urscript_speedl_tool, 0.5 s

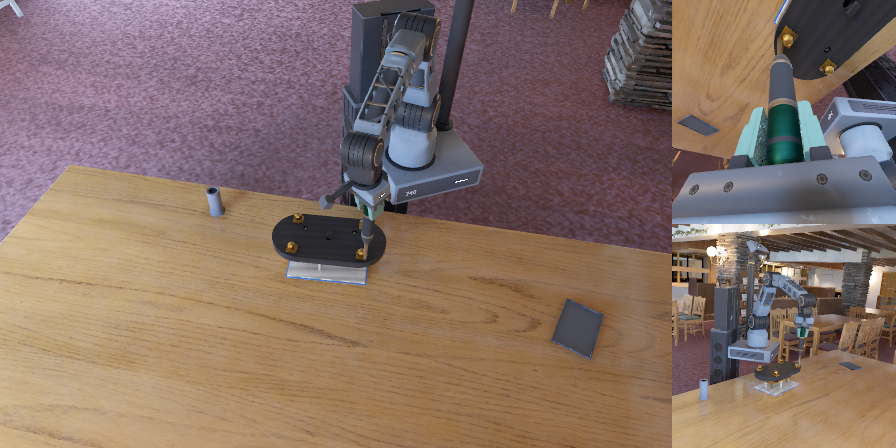R 89 797 794, 16 98 13, -62 0 78, 30. Base. Camera 1088, 1 73 68, 100 -1 0

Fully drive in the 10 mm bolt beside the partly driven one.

speedl(in_tool([0.000, 0.000, 0.001, 0.00, 0.00, 0.00]), a=5)
rq_move(255)
set_base([0.000, 0.000, 0.000])
